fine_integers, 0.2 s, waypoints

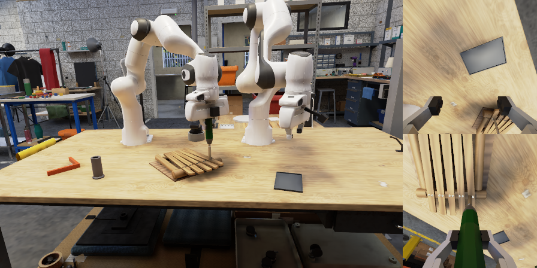R 446 114 193, 1 1 -100, -68 73 0, 29. L 520 439 180, -1 0 -100, 82 -57 0, 80. Camera 1460 197 436, -96 -11 -26, -10 99 -4
44614,11365,19250,-11419,29153,66,2861,52040,43949,17991,-27840,-14526,124,8000

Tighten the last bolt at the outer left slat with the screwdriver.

44707,11408,19551,-12304,28792,72,0,52033,43963,17996,-27840,-14526,123,8000
